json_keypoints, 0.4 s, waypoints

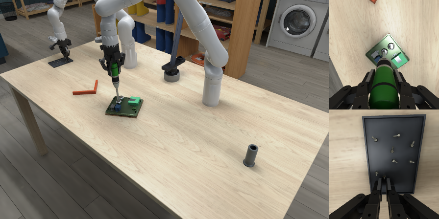R 306 -724 31, 0 1 -100, -11 -99 -1, 8. L 421 -27 220, 0 0 -100, -99 16 0, 40. Camera 1103 897 831, -60 -52 -61, -66 75 0
{"right": {"points": [306.3, -724.7, 151.0, 307.8, -710.1, 31.1, 304.7, -738.0, 31.0]}, "left": {"points": [420.9, -27.5, 339.9, 391.7, -22.6, 219.8, 450.6, -32.2, 219.9]}}

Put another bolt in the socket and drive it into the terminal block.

{"right": {"points": [306.2, -724.7, 148.7, 307.8, -709.7, 28.8, 304.7, -738.5, 28.6]}, "left": {"points": [419.1, -27.9, 340.0, 394.8, -23.8, 219.9, 443.9, -31.8, 220.1]}}
